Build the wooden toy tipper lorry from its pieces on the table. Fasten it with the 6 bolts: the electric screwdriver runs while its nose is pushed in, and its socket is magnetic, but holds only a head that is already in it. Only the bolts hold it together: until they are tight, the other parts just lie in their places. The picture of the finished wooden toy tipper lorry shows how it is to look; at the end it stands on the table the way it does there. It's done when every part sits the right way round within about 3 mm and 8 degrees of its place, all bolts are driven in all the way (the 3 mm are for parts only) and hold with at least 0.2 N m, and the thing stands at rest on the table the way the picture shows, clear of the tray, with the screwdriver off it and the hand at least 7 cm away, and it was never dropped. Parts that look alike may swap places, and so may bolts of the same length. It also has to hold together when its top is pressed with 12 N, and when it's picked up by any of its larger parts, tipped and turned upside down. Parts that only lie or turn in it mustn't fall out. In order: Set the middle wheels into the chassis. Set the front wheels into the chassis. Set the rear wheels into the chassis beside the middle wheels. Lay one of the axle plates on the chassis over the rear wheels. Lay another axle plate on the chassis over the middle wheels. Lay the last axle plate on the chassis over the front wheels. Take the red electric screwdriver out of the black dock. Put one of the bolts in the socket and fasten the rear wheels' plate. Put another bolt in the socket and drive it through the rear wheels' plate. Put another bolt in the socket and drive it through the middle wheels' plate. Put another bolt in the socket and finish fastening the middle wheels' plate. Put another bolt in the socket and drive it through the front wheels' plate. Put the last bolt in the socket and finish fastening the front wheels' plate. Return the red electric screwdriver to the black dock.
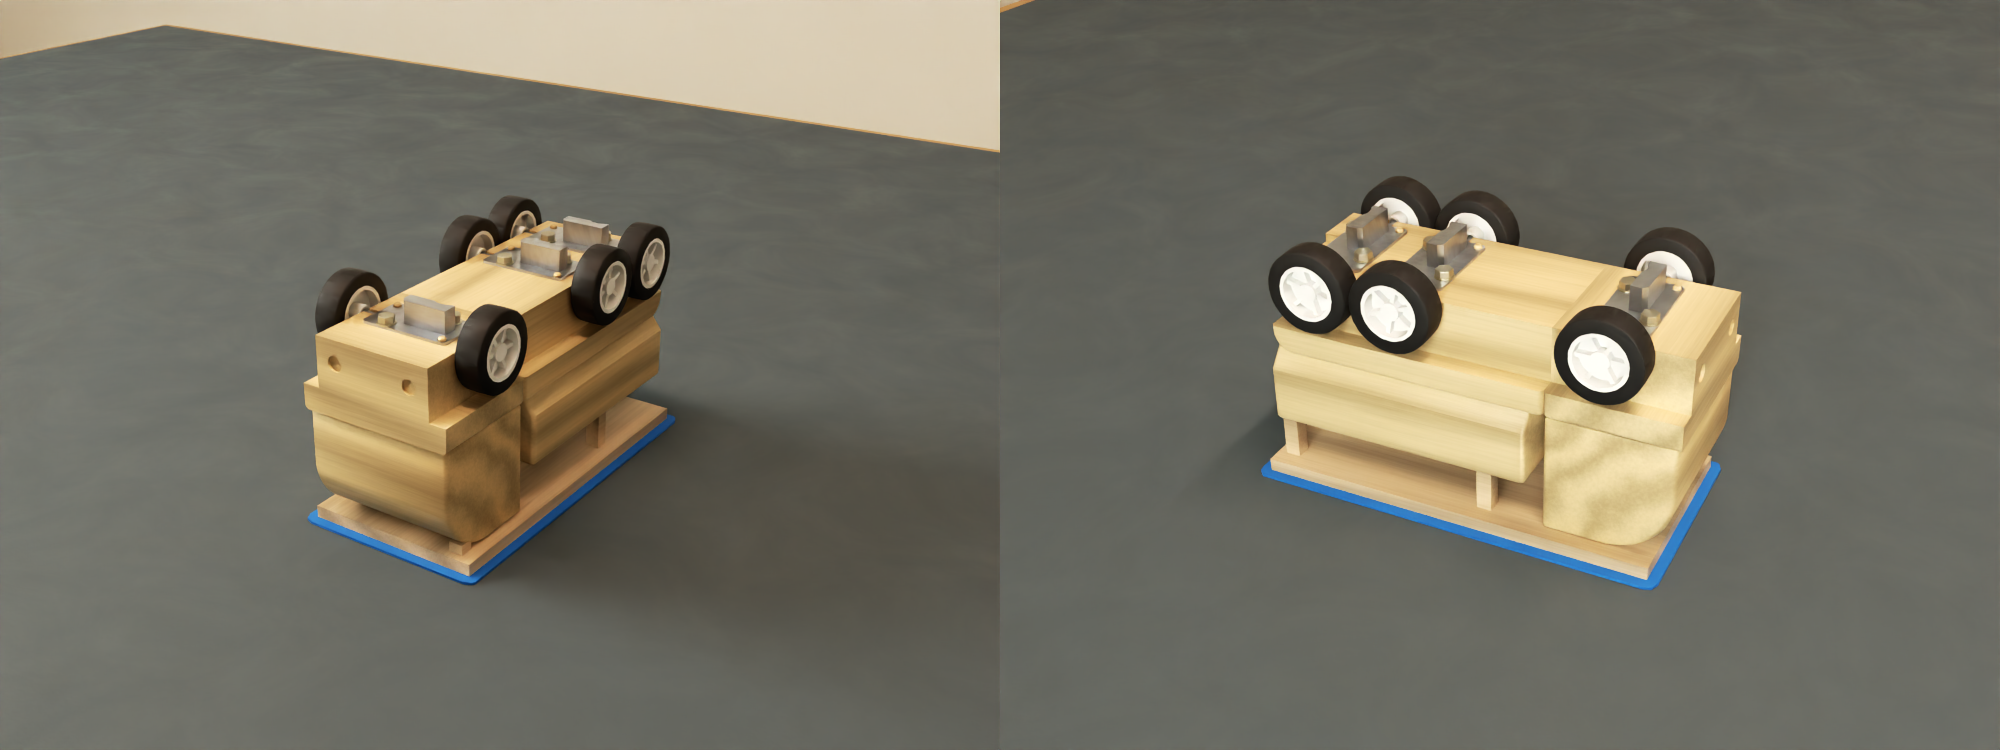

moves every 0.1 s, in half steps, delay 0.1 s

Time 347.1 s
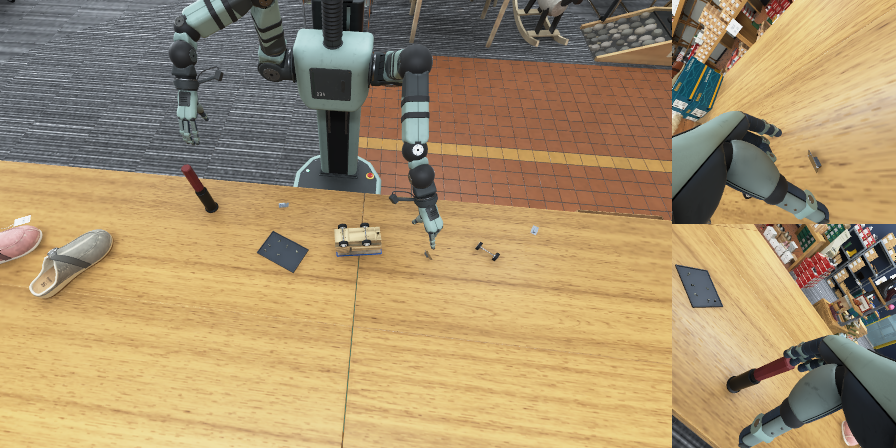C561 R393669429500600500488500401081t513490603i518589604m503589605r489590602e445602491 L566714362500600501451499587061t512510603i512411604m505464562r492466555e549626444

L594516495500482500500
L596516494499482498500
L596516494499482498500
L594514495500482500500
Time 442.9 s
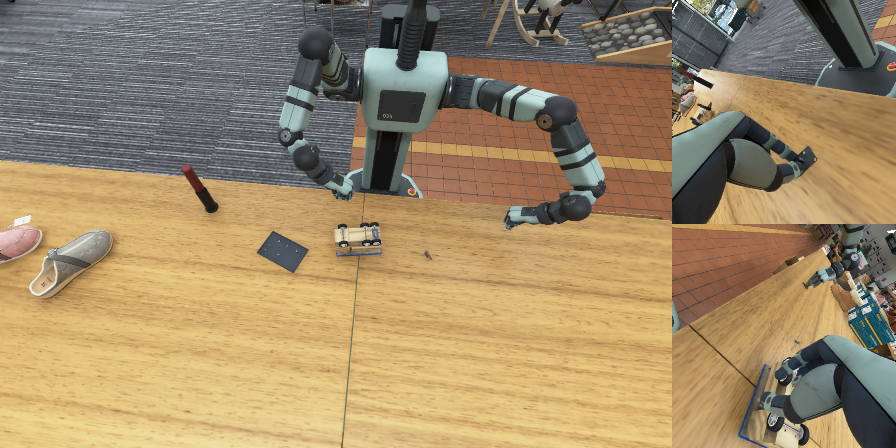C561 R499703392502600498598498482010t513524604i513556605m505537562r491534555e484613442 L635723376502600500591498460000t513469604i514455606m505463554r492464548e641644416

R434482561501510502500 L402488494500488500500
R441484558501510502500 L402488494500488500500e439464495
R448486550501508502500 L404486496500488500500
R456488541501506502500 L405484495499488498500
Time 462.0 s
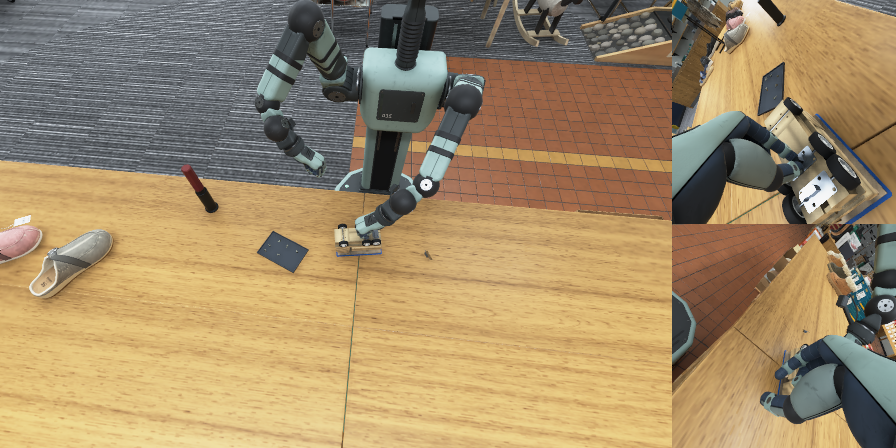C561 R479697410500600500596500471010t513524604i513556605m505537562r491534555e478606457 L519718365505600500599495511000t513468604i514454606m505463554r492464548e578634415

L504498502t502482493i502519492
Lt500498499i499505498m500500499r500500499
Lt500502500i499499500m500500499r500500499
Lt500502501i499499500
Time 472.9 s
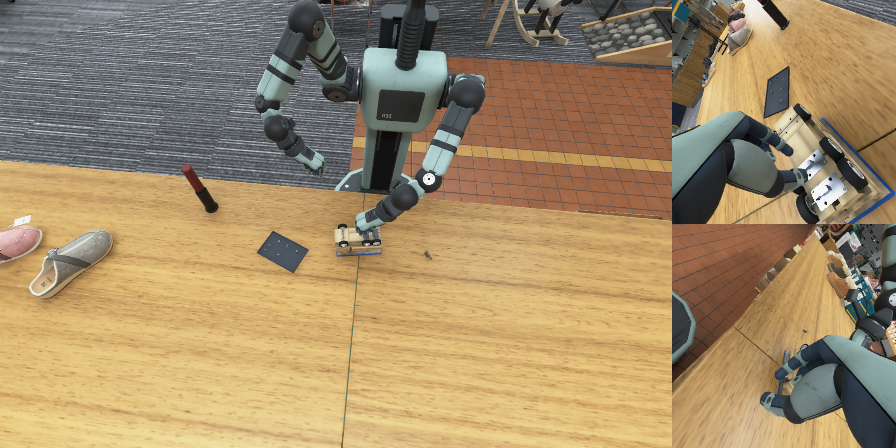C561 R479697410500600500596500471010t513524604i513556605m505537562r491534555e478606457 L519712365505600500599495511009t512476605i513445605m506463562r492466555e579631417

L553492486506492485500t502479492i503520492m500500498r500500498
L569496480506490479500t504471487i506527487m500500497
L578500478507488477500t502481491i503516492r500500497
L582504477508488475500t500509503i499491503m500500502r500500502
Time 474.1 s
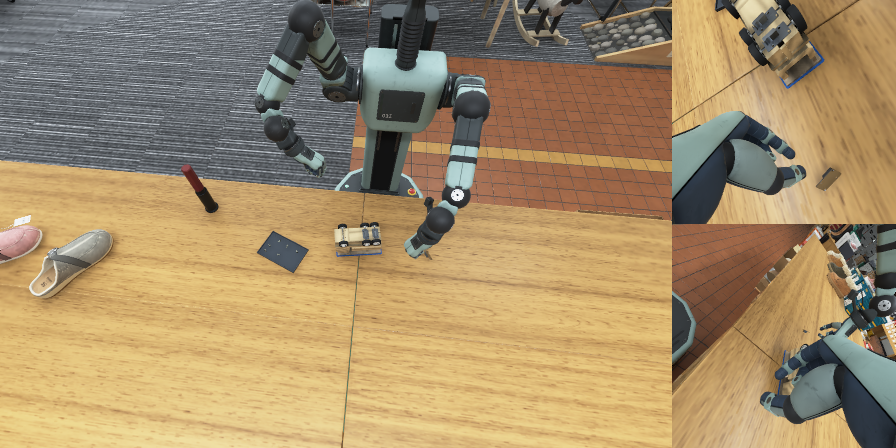C561 R479697410500600500596500471010t513524604i513556605m505537562r491534555e478606457 L563722353547587518582450528004t512473605i513449605m506463562r492466556e583637411

L528540493501496492500
L513536497
L504524502499500498500
hold
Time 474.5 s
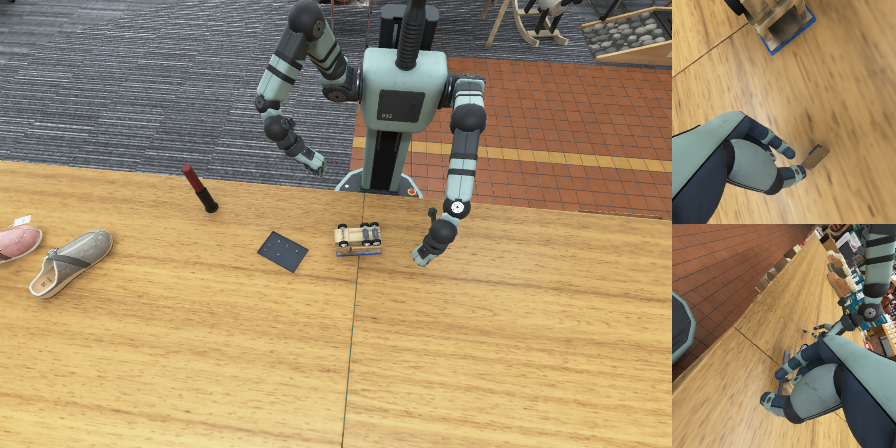C561 R479697410500600500596500471010t513524604i513556605m505537562r491534555e478606457 L570731352552583521577444530004t512473605i513449605m506463562r492466556e582644408

hold
hold
hold
hold
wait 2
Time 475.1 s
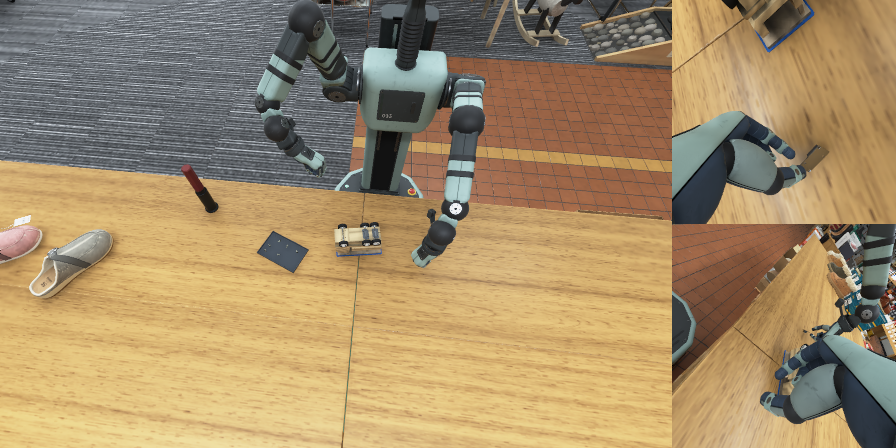C561 R479697410500600500596500471010t513524604i513556605m505537562r491534555e478606457 L570733352552583520577444530004t512473605i513449605m506463562r492466556e582644408

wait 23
L504502502
L510510502
L514516504
L513518507
L511514507
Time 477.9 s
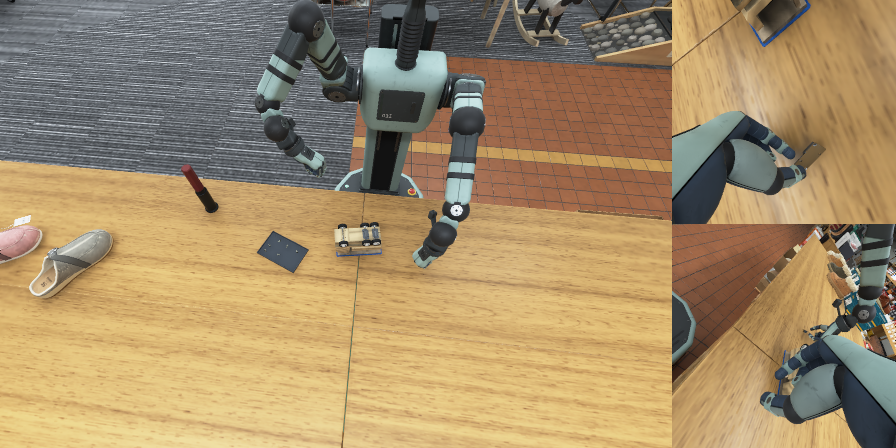C561 R479697410500600500596500471010t513524604i513556605m505537562r491534555e478606457 L571735352552583520577444530004t512473605i513449605m506463562r492466556e582645408

L507508505
hold
Lt500498500i500501500
Lt500495500i500504500
Lt500494500
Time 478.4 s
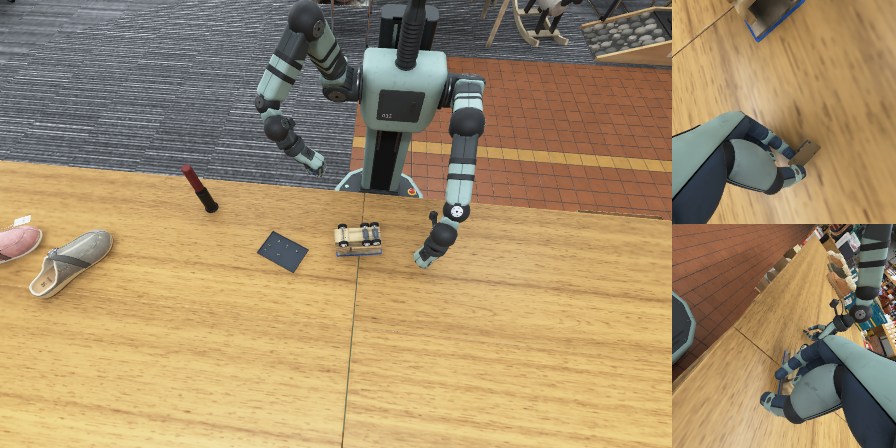C561 R479697410500600500596500471010t513524604i513556605m505537562r491534555e478606457 L572737352552583520577444530003t512472605i513450605m506463562r492466556e582645408

Lt500495500i500505500
Lt500495500i500505500
hold
Lt501495498i501505498r500500499
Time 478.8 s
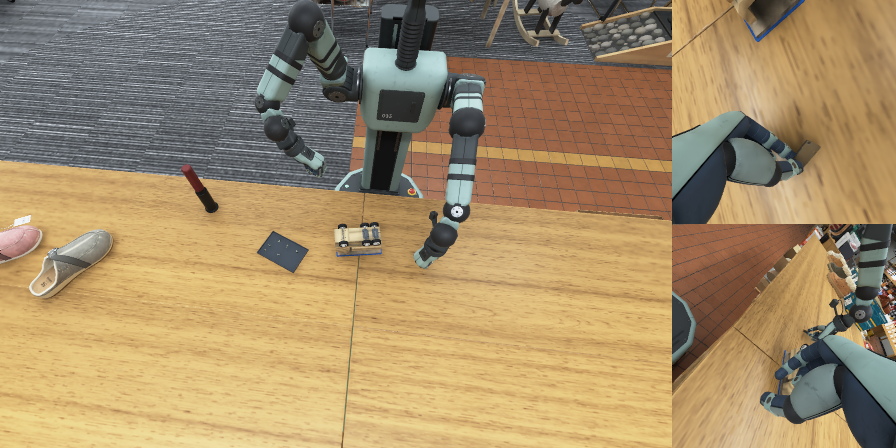C561 R479697410500600500596500471010t513524604i513556605m505537562r491534555e478606457 L572737352552583520577444530000t512466605i514455606m506463562r492466556e582645408

Lt501491496i501509496m500500497r500500497
L501498502i501507497
Lt501491497
Lm500500497r500500498
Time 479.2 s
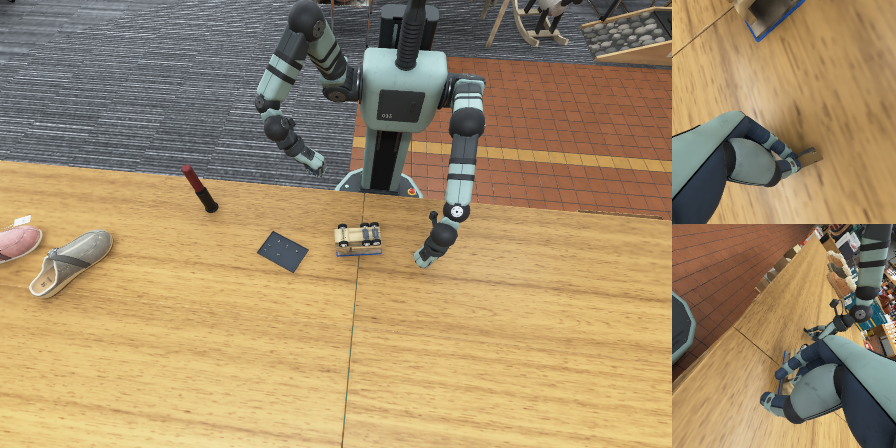C561 R479697410500600500596500471010t513524604i513556605m505537562r491534555e478606457 L572737352552583520577444530000t512463604i514458605m506463559r492466553e582645408

L504494502496500511500t502493498i501506498r500500498
L508490504491500523500m500500497r500500498
L512490506488500530500m500500497r500500498
L512494506488500533500t503494498r500500498
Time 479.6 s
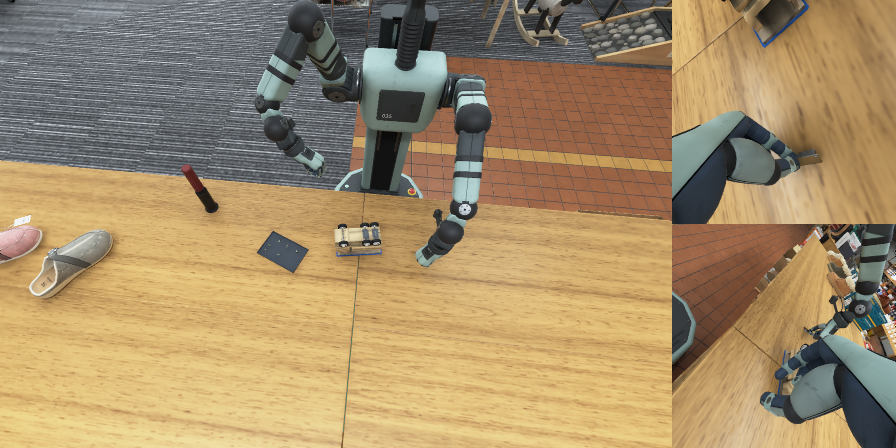C561 R479697410500600500596500471010t513524604i513556605m505537562r491534555e478606457 L573736352543589516583454533000t511462604i514458605m506463556r492466551e585642408

L509496505488500533500m500500498r500500498
L509496505490500532500m500499498r500499498
L509496505490500532500
L511496504488500533500
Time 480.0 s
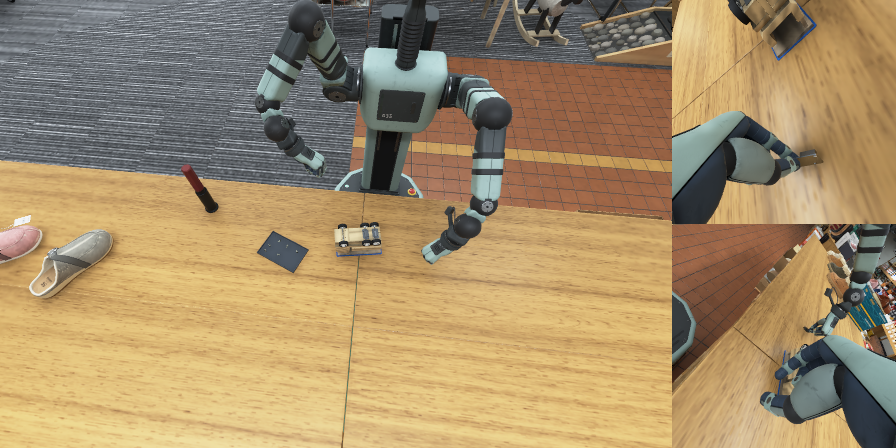C561 R479697410500600500596500471010t513524604i513556605m505537562r491534555e478606457 L574735353521597508591478535000t512462604i514458605m506462553r492466548e596638408

L512498506487500531500r500499499
L511500507487500531500
L511500507490500532500t503494498
L509500505490500532500r499499500
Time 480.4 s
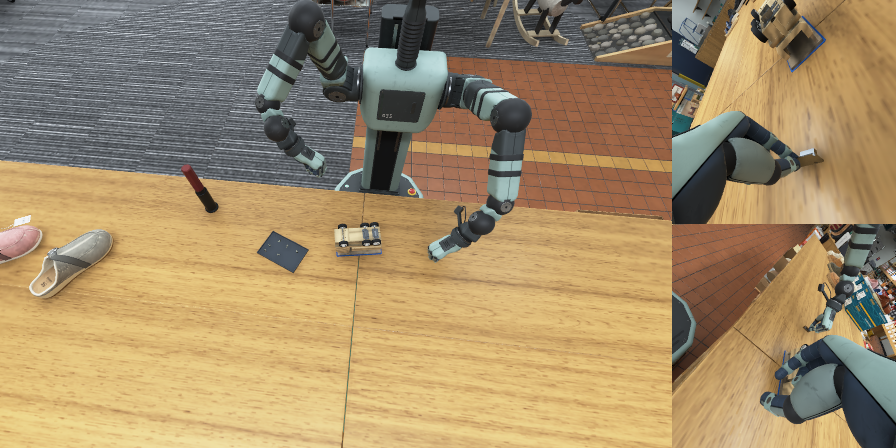C561 R479697410500600500596500471010t513524604i513556605m505537562r491534555e478606457 L575735353497600498593503536000t512462604i514458605m506462553r492464547e607638407

L509502505490500532500
L509502505490500532500t503494498
L509502505487500531500
L509502505487500531500
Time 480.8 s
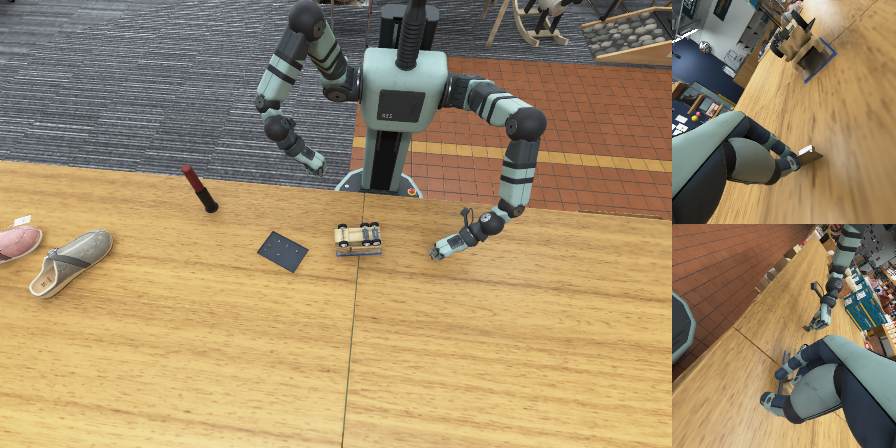C561 R479697410500600500596500471010t513524604i513556605m505537562r491534555e478606457 L576735354474596490590527535000t512462604i514458605m506462553r491464547e620645406

L509504505488500533500
L509504505490500532500
L507502505491500520500
L503500503496500508500
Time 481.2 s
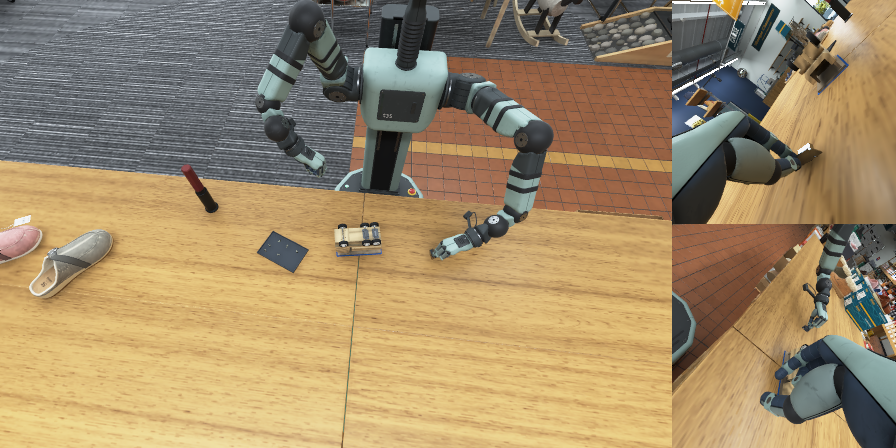C561 R480697410500600500596500471010t513524604i513556605m505537562r491534555e478606457 L577736354454587482581550532000t513463604i514458605m506462553r491464547e630655406

L498498501
hold
hold
hold
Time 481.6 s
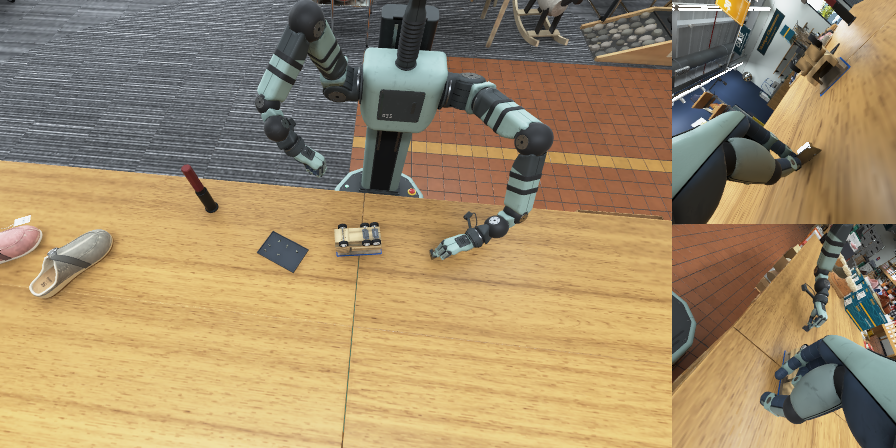C561 R479697410500600500596500471010t513524604i513556605m505537562r491534555e478606457 L577736354452586482580551531000t513463604i514458605m506462553r491464547e632658406

Lt501497499i500503499
Lt499500500i500501500
Lt500501500i500499500
hold
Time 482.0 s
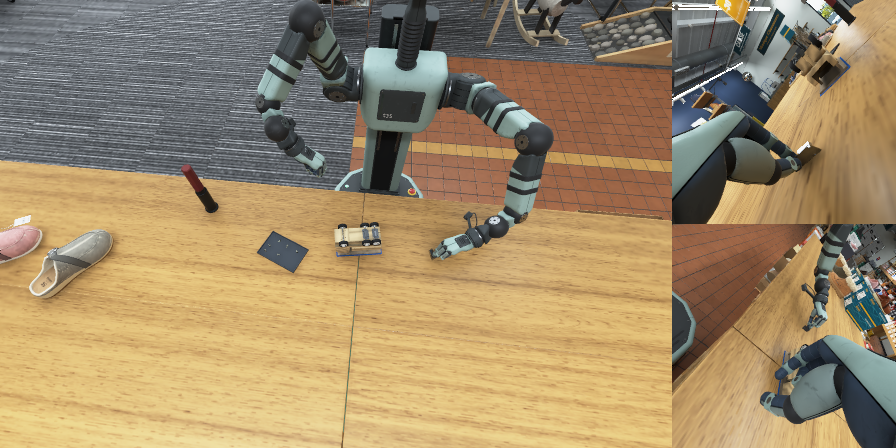C561 R479697410500600500596500471010t513524604i513556605m505537562r491534555e478606457 L577736354452586482580551531000t512464604i514457605m506462553r491464547e632658406

Lt501501500i500499500
Li500498500
Lt500504500i499495500
hold
Lt500504500m500500502r500501502
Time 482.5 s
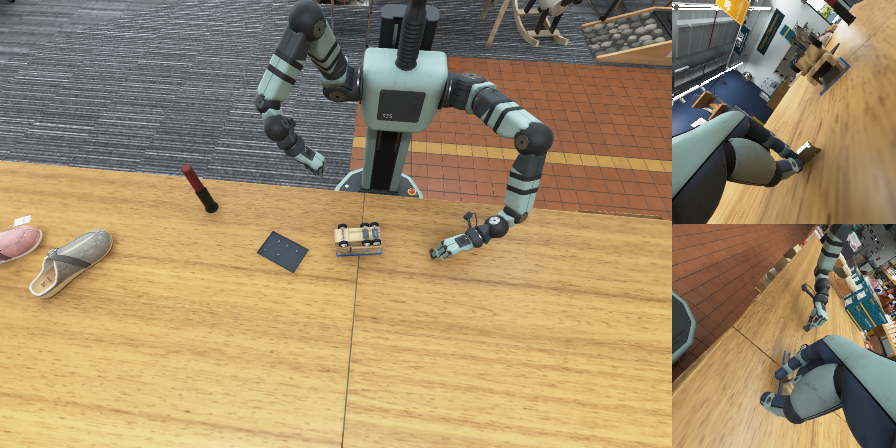C561 R479697410500600500596500471010t513524604i513556605m505537562r491534555e478606457 L577736354452586482580551531000t513466604i514455605m506462553r491464547e631658406

Lt500503500m500499503r501502505
L503498503t500504500i500497500m500500504r501502506
L505498503m500501506r500501505
L509498505t500504500i499497500m500502504
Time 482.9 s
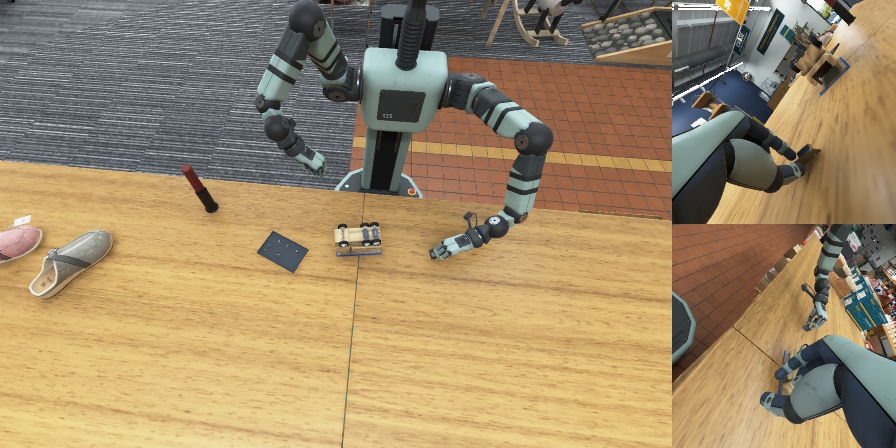C561 R479697410500600500596500471010t513524604i513556605m505537562r491534555e478606457 L578736354452586482580551531001t513470604i513451605m506462556r492466552e632658406

L511498507t500504500i499497500m500501503r500500502
L513496507t500504500i499496500m499500503
L515492506i500497500m499500502
L515488506
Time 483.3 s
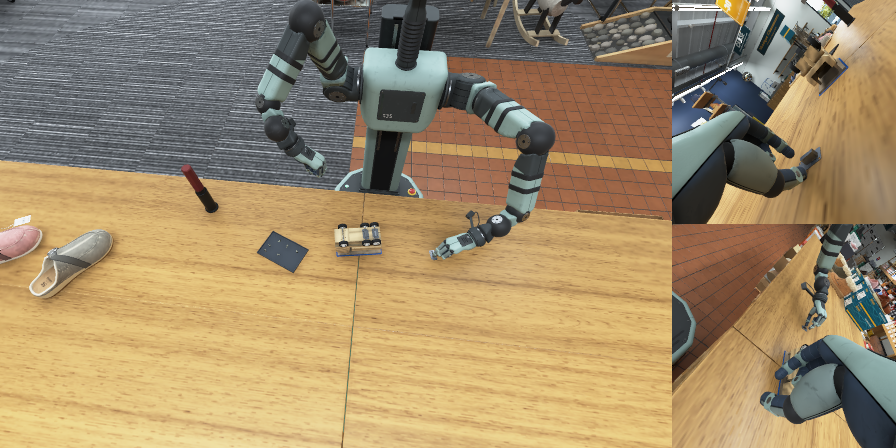C561 R479697410500600500596500471010t513524604i513556605m505537562r491534555e478606457 L580736355452586482580551531007t512475604i513447605m506463561r492466555e633657407

L515482509
L512478508
L507474505
L505480503
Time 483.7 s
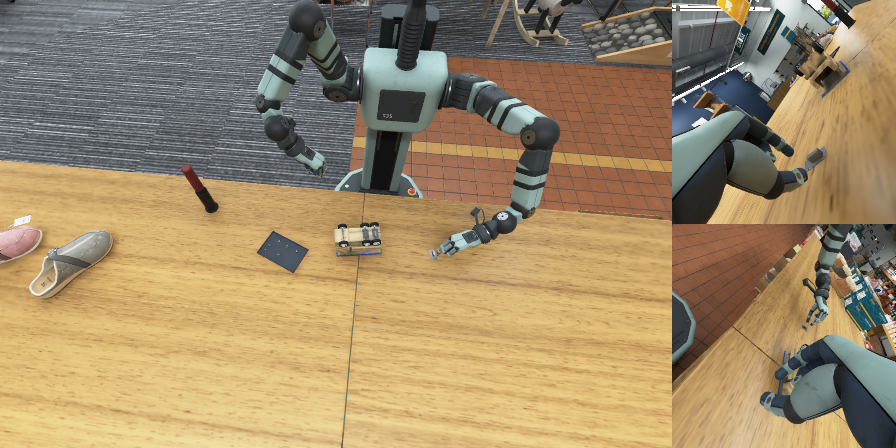C561 R479697410500600500596500471010t513524604i513556605m505537562r491534555e478606457 L583733356452586482580551531009t512476604i513446605m505463562r492466555e635654409

hold
hold
L498498501
hold
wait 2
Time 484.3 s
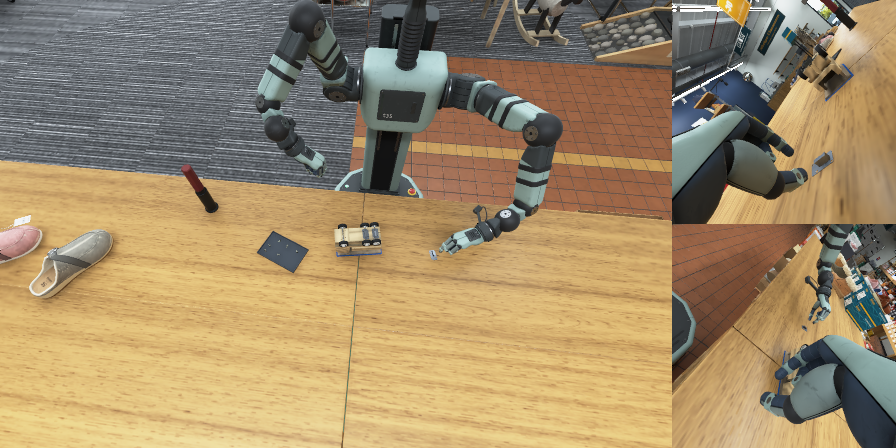C561 R479697410500600500596500471010t513524604i513556605m505537562r491534555e478606457 L583730357452586482580551531009t512476604i513446605m505463562r492466555e635652409

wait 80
L496498501501504494500t500498500i500502500
L488498502504508479500t501493498i501507498
L482498500505512465500t502480493i503519493m500500498r500500498
L477498500508514460500t504469486i505529485m500500497
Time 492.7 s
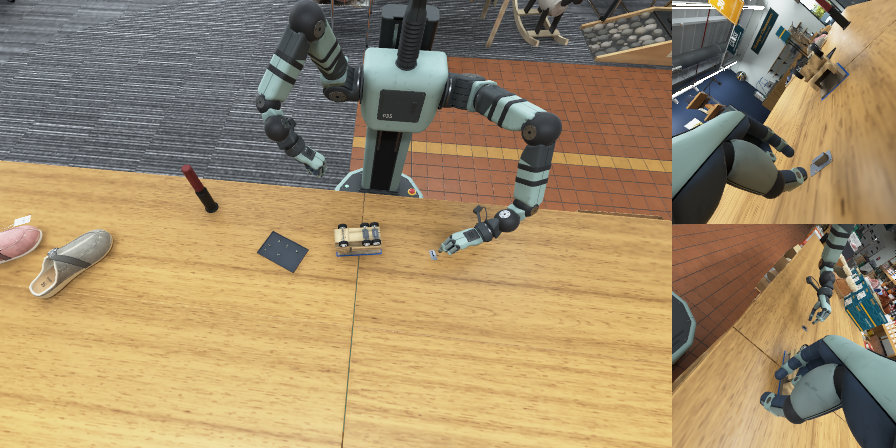C561 R480697410500600500596500471010t513524604i513556605m505537562r491534555e478606457 L583730356457589484584545530006t513474604i513448605m505463562r492466555e632649409

L477498500510514458500t504473486i505524486r500500498
L477500500511516460500t503480490i503518490m500500497r500500498
L478502502511516463500t501510504i498490504m500500502r500500502
L483506501509512470500m500500502
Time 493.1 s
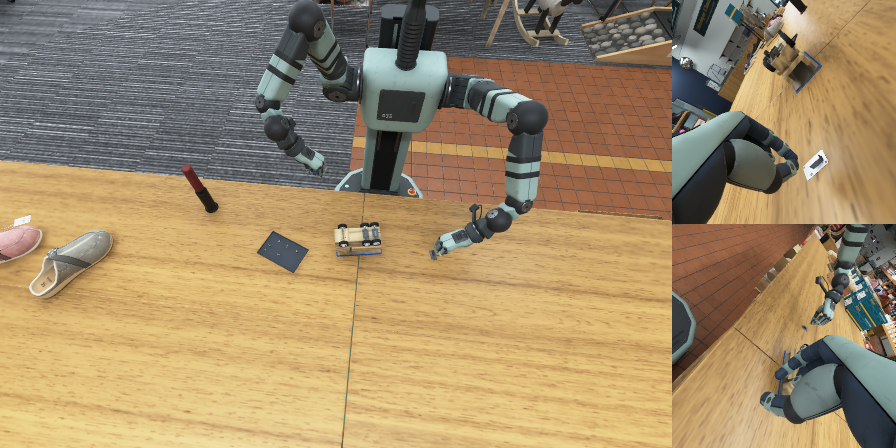C561 R479697410500600500596500471010t513524604i513556605m505537562r491534555e478606457 L579731356484599494596516522000t511463601i515458602m505463559r492466553e617640408

L490506500506508479500t501509503
L496502501m500500502
L500500503
hold
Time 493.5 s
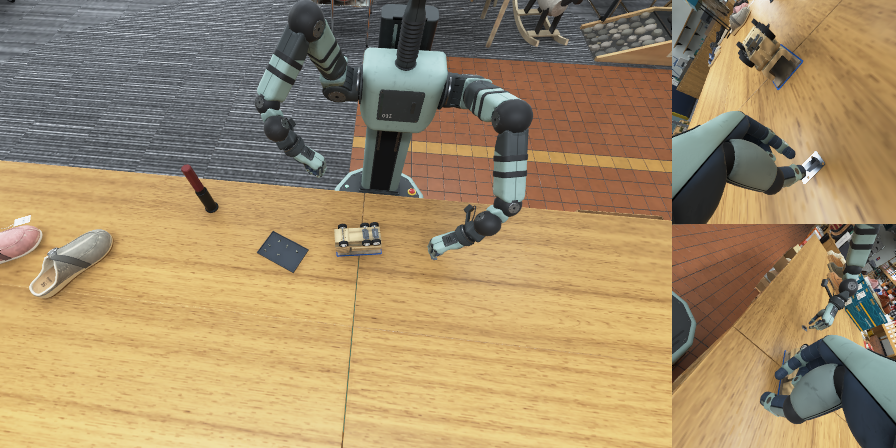C561 R479697410500600500596500471010t513524604i513556605m505537562r491534555e478606457 L576732356500600500599500516004t512473605i513449605m505463561r492466555e608639407

hold
hold
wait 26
L501506502
L503518503
